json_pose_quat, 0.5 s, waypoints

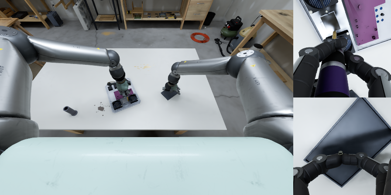R 600 -200 32, 20 -8 -98, -11 -99 6, 0, tips 0 -9 129, 23 87 142, 0 5 130, -23 88 140. L 521 152 135, 7 -3 -100, 100 -1 7, 24, tips 0 8 144, 23 -2 147, 0 -33 146, -23 10 140. Base. Head 0 60. Camera 123 0 750, 50 0 -87, 0 -100 0
{"right": {"position": [0.600, -0.200, 0.032], "rotation": [0.037, 0.993, -0.052, 0.101], "gripper": 0.000, "thumb": [0.000, -0.009, 0.129], "index": [0.023, 0.087, 0.142], "middle": [0.000, 0.005, 0.130], "ring": [-0.023, 0.088, 0.140]}, "left": {"position": [0.521, 0.152, 0.135], "rotation": [0.034, 0.709, 0.705, 0.014], "gripper": 0.024, "thumb": [0.000, 0.008, 0.144], "index": [0.023, -0.002, 0.147], "middle": [0.000, -0.033, 0.146], "ring": [-0.023, 0.010, 0.140]}, "base": [0.000, 0.000, 0.000], "head": [-0.002, 1.049]}

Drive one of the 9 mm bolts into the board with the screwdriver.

{"right": {"position": [0.600, -0.200, 0.039], "rotation": [0.038, 0.993, -0.052, 0.100], "gripper": 0.001, "thumb": [0.000, -0.004, 0.126], "index": [0.023, 0.089, 0.140], "middle": [0.000, -0.001, 0.126], "ring": [-0.023, 0.079, 0.145]}, "left": {"position": [0.521, 0.153, 0.134], "rotation": [0.033, 0.709, 0.705, 0.014], "gripper": 0.009, "thumb": [0.000, -0.009, 0.135], "index": [0.023, -0.001, 0.146], "middle": [0.000, -0.006, 0.138], "ring": [-0.023, 0.011, 0.140]}}
